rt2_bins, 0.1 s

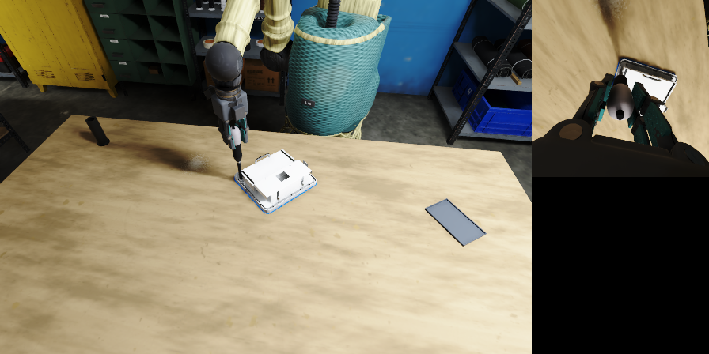R 688 -32 209, -3 1 -100, -92 39 3, 33. Base. Camera 1216 382 750, -59 -34 -73, -50 87 -1

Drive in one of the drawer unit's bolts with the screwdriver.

0 128 128 128 128 128 128 255 128 128 128
